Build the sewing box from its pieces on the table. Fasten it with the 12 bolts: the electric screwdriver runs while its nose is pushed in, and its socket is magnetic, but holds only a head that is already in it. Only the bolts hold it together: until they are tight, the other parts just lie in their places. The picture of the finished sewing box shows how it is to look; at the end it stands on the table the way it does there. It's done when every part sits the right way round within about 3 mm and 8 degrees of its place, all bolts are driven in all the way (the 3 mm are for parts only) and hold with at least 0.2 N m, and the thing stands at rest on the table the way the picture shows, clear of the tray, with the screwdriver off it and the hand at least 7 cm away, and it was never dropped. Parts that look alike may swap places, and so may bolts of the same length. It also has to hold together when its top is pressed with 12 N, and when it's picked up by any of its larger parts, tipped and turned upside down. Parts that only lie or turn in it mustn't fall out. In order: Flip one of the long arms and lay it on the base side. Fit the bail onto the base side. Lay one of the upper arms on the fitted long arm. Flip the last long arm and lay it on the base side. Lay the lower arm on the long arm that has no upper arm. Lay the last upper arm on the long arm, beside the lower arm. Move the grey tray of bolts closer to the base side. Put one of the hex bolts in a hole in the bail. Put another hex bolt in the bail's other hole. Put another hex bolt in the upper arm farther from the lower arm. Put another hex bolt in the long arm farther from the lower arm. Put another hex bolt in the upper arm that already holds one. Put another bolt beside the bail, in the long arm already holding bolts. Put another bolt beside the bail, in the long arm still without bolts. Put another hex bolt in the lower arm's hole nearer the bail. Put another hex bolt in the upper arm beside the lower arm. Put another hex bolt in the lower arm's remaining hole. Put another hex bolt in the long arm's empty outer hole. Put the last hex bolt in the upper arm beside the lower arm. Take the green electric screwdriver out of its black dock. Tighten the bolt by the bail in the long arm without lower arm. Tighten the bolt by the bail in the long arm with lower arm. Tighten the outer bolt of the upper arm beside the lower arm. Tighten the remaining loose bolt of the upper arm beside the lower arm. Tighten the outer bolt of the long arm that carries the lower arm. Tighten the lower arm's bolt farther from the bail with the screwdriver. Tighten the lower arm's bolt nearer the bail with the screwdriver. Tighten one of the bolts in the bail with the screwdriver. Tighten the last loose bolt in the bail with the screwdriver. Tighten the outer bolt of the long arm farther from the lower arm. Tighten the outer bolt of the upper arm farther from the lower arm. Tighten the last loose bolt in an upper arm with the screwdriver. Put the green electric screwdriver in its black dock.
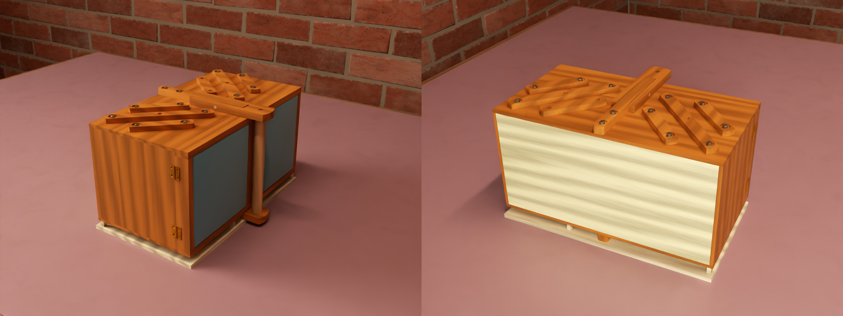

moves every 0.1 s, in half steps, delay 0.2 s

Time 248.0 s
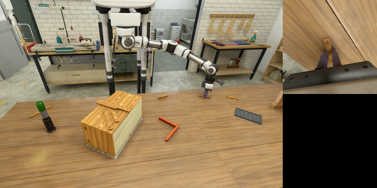C532 R627653487500600499471499404015e560571543

R500478502
hold
hold
hold
hold
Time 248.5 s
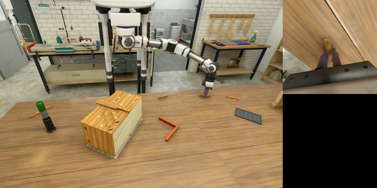C532 R627650487500600499471500404015e560569544

hold
Re503486494
Re506470491
Re508460489
Re508460487
Re506462487
hold
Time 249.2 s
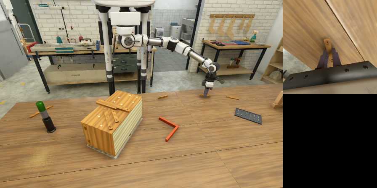C532 R627650487501600499471500404015e561562542

hold
hold
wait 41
R500498500
R500490500
R500480500
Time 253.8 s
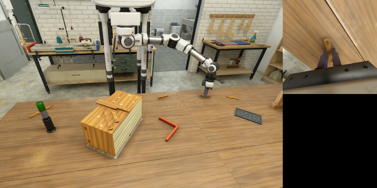C532 R627650487500600499471500404015e561559541

R500474500
R500472500
R502474500
R502480500
hold
